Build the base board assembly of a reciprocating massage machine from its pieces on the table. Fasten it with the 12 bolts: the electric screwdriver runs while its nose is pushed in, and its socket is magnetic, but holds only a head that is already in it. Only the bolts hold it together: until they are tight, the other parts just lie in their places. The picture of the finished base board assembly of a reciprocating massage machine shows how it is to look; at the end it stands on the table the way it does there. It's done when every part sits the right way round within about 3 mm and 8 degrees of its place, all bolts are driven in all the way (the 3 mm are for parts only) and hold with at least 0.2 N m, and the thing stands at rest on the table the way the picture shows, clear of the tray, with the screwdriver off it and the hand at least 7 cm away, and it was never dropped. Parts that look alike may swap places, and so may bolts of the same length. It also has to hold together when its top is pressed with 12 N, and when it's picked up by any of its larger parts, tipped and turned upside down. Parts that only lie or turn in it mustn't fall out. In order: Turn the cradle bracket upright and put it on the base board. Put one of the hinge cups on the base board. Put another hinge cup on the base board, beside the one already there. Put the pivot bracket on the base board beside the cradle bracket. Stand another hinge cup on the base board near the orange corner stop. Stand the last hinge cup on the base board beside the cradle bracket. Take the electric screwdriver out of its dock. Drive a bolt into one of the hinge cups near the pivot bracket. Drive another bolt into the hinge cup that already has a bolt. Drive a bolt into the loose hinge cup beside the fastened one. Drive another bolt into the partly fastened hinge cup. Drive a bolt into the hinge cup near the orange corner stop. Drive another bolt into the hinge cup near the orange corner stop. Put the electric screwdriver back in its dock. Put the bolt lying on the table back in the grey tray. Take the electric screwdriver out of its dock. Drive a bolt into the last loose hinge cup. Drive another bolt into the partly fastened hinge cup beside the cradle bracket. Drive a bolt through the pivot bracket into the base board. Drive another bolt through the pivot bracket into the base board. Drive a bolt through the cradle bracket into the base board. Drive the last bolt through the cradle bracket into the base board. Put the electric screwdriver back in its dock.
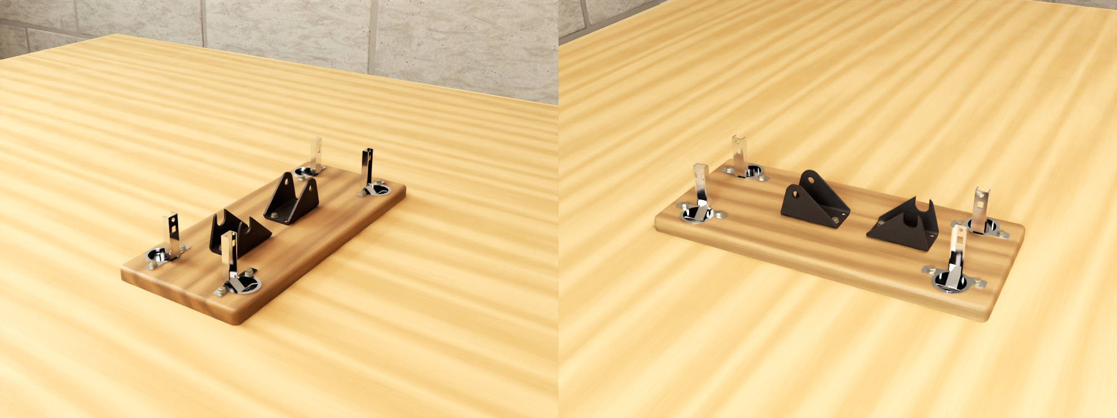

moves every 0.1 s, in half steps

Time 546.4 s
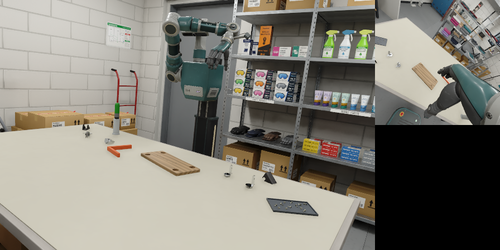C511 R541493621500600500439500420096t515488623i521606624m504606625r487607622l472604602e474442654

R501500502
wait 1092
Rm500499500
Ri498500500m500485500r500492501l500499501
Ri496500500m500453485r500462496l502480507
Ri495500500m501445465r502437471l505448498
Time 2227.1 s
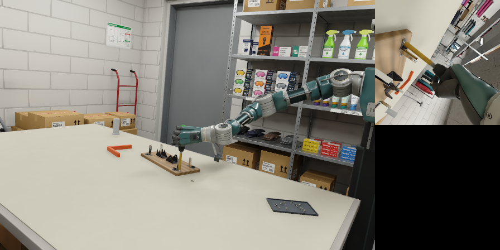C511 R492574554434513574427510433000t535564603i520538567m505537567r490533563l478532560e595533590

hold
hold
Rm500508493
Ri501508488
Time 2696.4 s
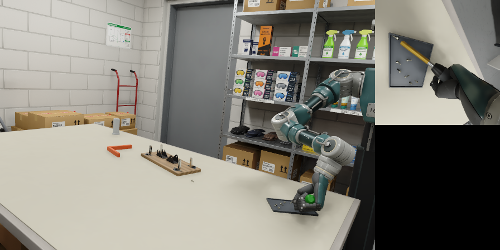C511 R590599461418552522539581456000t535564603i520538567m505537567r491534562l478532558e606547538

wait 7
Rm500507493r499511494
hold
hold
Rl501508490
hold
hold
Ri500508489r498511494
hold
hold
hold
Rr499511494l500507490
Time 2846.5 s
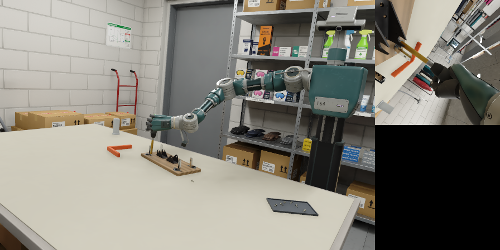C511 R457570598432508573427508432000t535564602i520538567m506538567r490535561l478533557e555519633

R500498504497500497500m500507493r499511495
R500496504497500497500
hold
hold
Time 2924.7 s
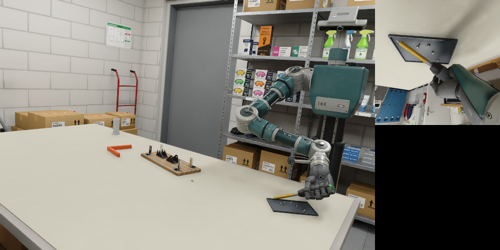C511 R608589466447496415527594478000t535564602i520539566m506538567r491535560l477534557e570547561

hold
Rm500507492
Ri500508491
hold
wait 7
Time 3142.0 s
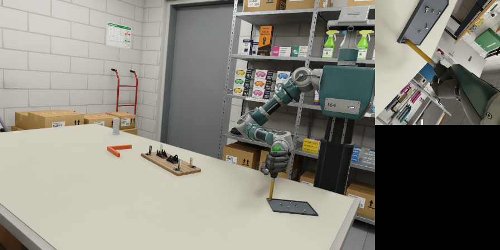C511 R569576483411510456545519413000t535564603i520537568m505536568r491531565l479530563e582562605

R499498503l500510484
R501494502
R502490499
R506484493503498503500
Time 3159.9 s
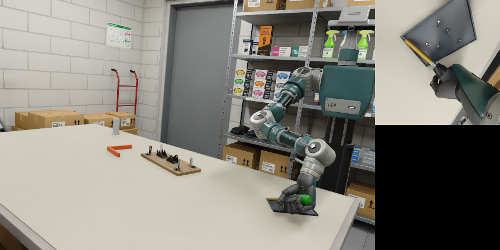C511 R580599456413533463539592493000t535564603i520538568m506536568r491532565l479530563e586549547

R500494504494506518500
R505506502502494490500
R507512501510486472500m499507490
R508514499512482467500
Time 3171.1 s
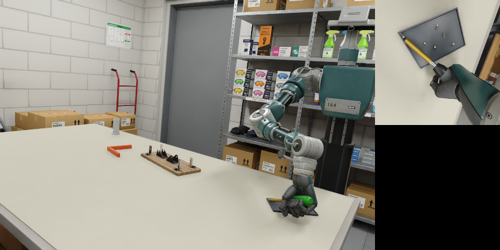C511 R584604453437564456566574512000t535564603i520538568m505536568r491532565l479530563e585547547

R499498509500502500500
R501498506r499509486
R501498506
R502500506
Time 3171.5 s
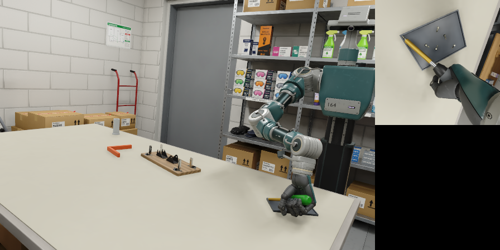C511 R583604454436564457566574512000t535564603i520538568m505536568r491532565l479530563e584547548

R502500504
R500498504499500503500
R496494506494506516500
R493490505488512529500
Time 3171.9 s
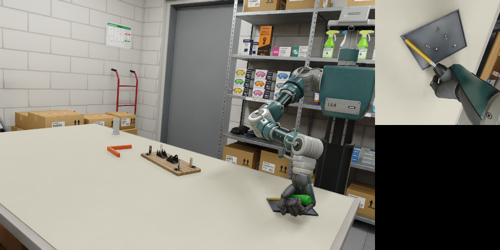C511 R583603455432560457563577509000t535564603i520538568m505536568r491532565l479530563e584548548

R492488506488514533500r498508486l500509484
R496488506489512526500
R502498504497500503500
R507508501507488480500
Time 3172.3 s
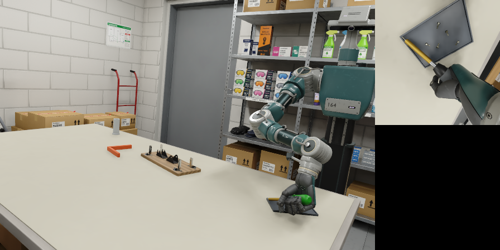C511 R581601455422547459551586500000t535564603i520538568m505536568r490531565l479530563e584549548

R510512502513484469500r499509486
R512512502512484467500m501507490
R512512502511484465500
R512510503511482465500l499509485
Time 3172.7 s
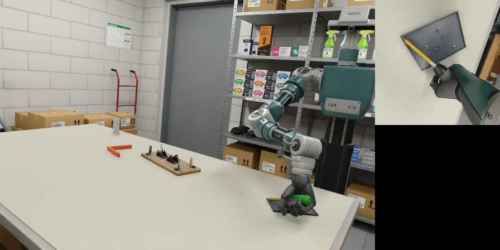C511 R584604454440567457569571514000t535564603i520538568m506536568r491531565l479530563e584547548

R515510505511482465500
R510508504510486472500m500507490
R501500502500498496500
R492494501492508521500
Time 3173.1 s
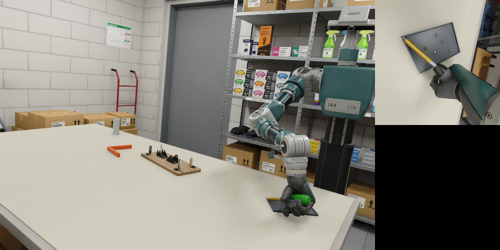C511 R586606455454578457578558523000t535564603i520538568m506536568r491531565l479530563e584547547

R490490502487512531500r499509486
R490488502488514533500
R490486502488514533500m499507490
R491486504486514534500
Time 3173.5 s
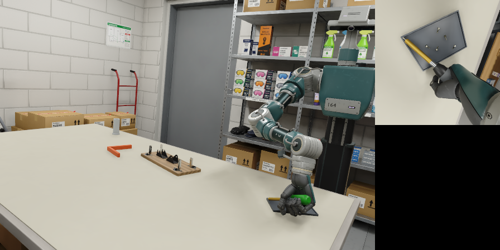C511 R582603455433561458563577509000t535564603i520538568m506536568r491531565l479530563e584547548

R493486505486514534500
R495486504489512531500
R497490499493506518500i501508489r500509487l500510485
R502494495
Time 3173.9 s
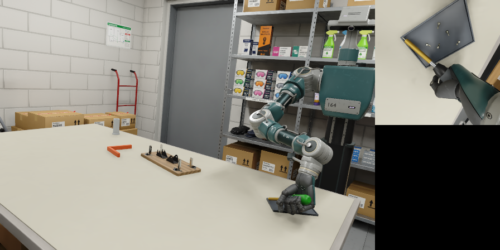C511 R580600455418542461547588497000t535564603i520538568m505536568r491532565l479530563e585548548

R504492494
R505492491
R508490488
R510490487
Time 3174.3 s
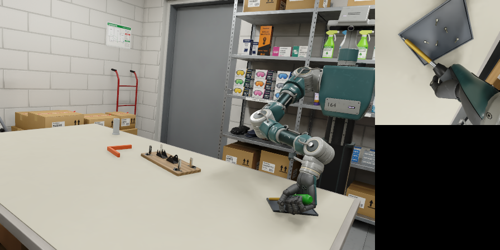C511 R581599453418541460546589497000t535564603i520538568m505536568r491532565l479530563e585548546

R508492492
Rm500507490r499509487l499509485
hold
hold
hold
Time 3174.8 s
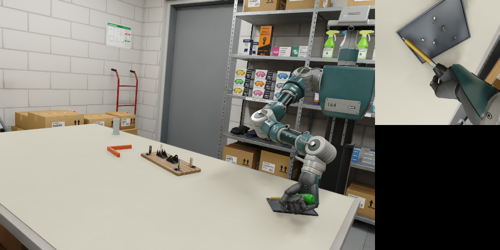C511 R581598452418541460546589497000t535564603i520538568m505536568r491532565l479530563e586547545

hold
hold
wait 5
Rr498509487
hold
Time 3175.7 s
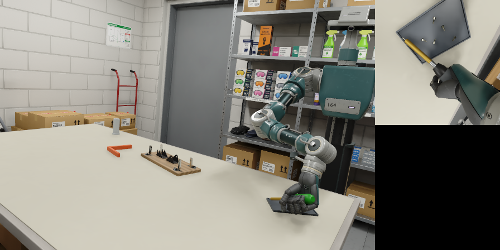C511 R581598452418541460546589497000t535564603i520538568m505536568r491532565l479530563e586547545

hold
Rr499509487
hold
hold
hold
hold
Rl499510486
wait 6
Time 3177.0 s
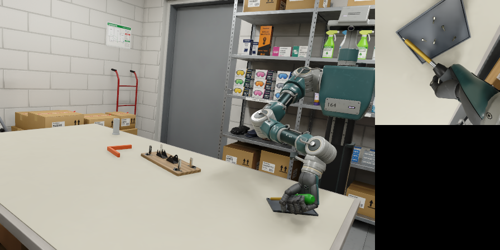C511 R581598452418541460546589497000t535564603i520538568m505536568r491532565l479530563e586547545

Rr500509487
hold
hold
hold
Rr499509487
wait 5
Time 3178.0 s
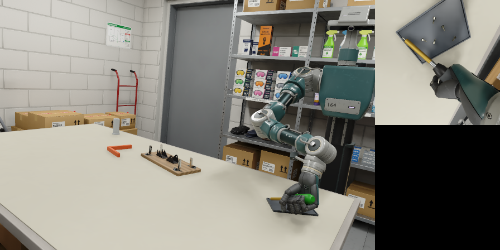C511 R581598452418541460546589497000t535564603i520538568m505536568r491532565l479530563e586547545

hold
hold
Rl499509485
Ri501508488
hold
hold
Rl500509485
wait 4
Rl499509485
hold
Rr498509487
hold
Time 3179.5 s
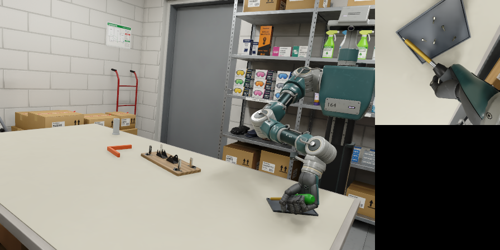C511 R581598452418541460546589497000t535564603i520538568m505536568r491532565l479530563e586547545

hold
Rr499509487
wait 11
Rr500509487
hold
hold
hold
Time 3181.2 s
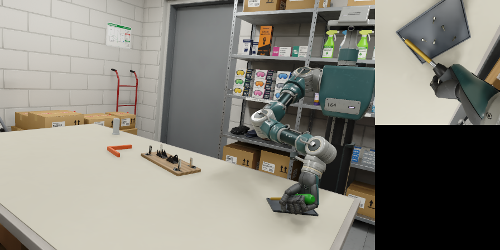C511 R581598452418541460546589497000t535564603i520538568m505536568r491532565l479530563e586547545

Rr499509487
hold
hold
hold
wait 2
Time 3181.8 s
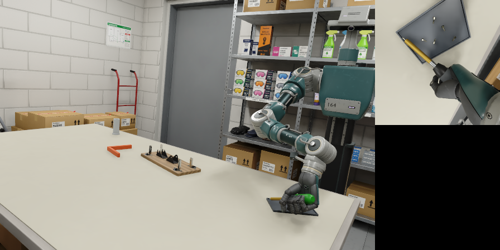C511 R581598452418541460546589497000t535564603i520538568m505536568r491532565l479530563e586547545

hold
hold
hold
hold
Rl500509485
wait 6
Rl499509485
Rr498509487
hold
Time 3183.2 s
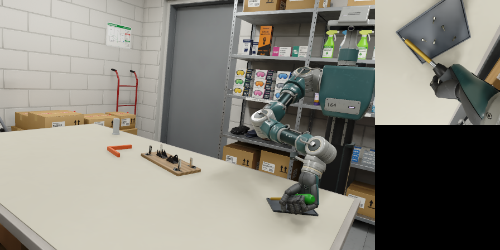C511 R581598452418541460546589497000t535564603i520538568m505536568r491532565l479530563e586547545

hold
Rr499509487
hold
hold
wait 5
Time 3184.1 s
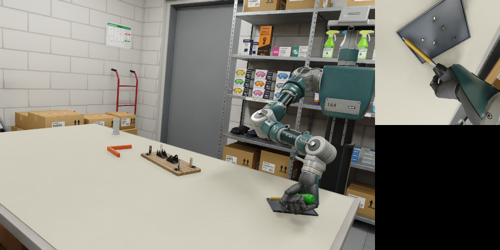C511 R581598452418541460546589497000t535564603i520538568m505536568r491532565l479530563e586547545

hold
hold
hold
hold
Rr500509487
hold
hold
hold
Rr499509487
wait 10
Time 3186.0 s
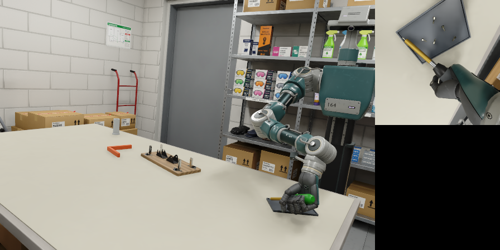C511 R581598452418541460546589497000t535564603i520538568m505536568r490532565l479530563e586547545

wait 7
Rr498509487
hold
hold
hold
hold
Rr499509487
hold
hold
hold
Rl500509485
hold
hold
Rr500509487
Ri500508488
hold
hold
hold
hold
hold
Rr499509487
Ri501508488l499509485
hold
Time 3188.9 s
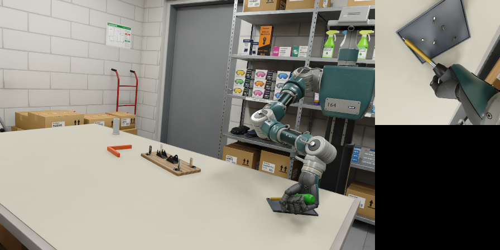C511 R581598452418541460546589497000t535564603i520538568m505536568r491532565l479530563e586547545

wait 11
Ri502508488
hold
hold
Rr498509487
hold
hold
Ri501508489
hold
hold
Rr499509487
hold
Ri500508488
hold
hold
Rl500509485
hold
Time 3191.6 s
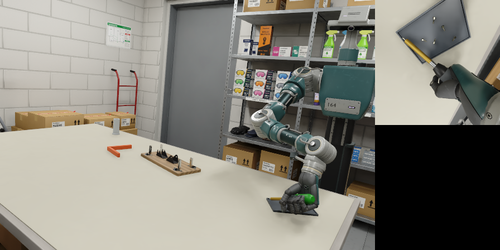C511 R581598452418541460546589497000t535564603i520538568m505536568r491532565l479530563e586547545

R503494501500502500500r500509488
R501486502495504504500
R497472508488506507500
R488458518481510510500i501508488r499509487
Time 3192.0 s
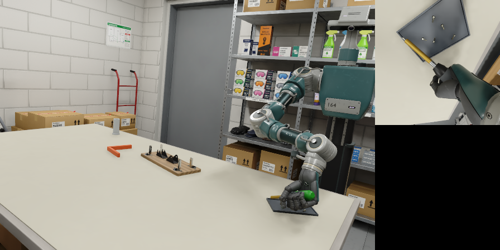C511 R580594453415536460543590490000t535564603i520538568m505536568r491532565l479530563e585547547

R476450530476514515500
R462452544472518516500
R454456556470522517500e463500557
R449460565468524518500
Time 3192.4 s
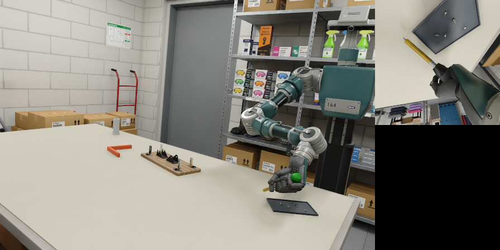C511 R571583464407517468528589465000t535564603i520538568m505536568r491532565l479530563e578548557

R449462569470524517500
R450464571472524516500l499509485
R452466570471526514500
R452468570473526514500
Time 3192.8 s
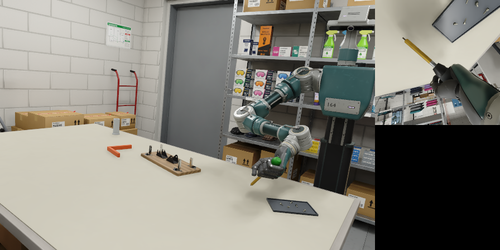C511 R559575480401501484510581442000t535564603i520538568m505536568r491532565l479530563e572549572

R452470572475526513500
R451474575476526510500
R451476573478526509500
R451476573478528509500e486488549
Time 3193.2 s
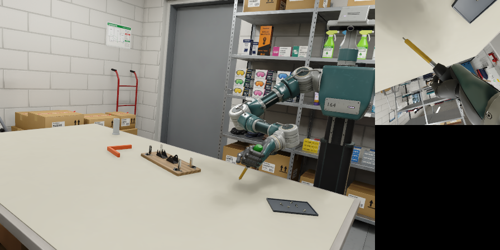C511 R548569497400492504492569428000t535564603i520538568m505536568r491532565l479530563e569548584

R453478574479528507500i502508488
R455482573480526504500
R453482574480526504500
R450482578481528506500
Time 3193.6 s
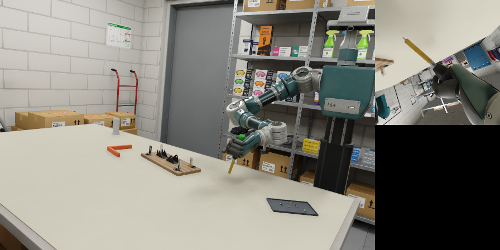C511 R537565514404490525474556421000t535564603i520538568m505536568r491532565l479530563e567545595

R451484579482528503500
R453486579483526501500
R451486579483528501500i501508489e492472547
R451488579483528501500m500507489
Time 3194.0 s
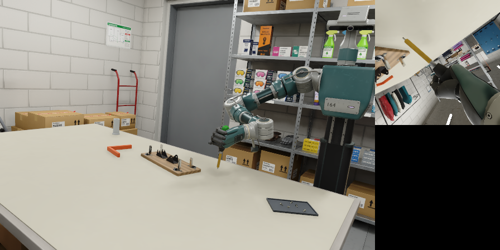C511 R525563533411493545457545422000t535564603i520538568m505536568r491532565l479530563e565541606

R453490579485526500500
R455492578487524499500
R452492577486524497500i500508488r498508486
R452492577486524497500
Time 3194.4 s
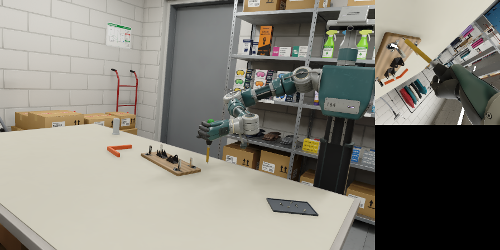C511 R515562551421500561443537427000t535564603i520538568m506536568r491532565l479530563e565535616

R450494578488524497500
R449494578490522496500
R449494578490522496500
R448494577490520496500e499454533
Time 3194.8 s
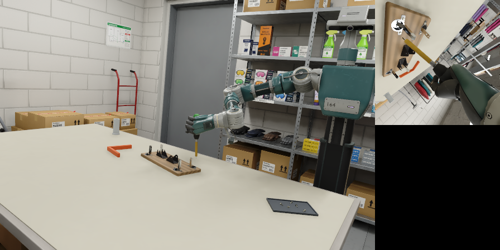C511 R503561568433507574432533435000t535564603i520538568m506536568r490532565l479530563e565527625

R449494574490518496500r499509487
R449494574490518496500
R449494574491518495500m500507490
R445492575491516495500
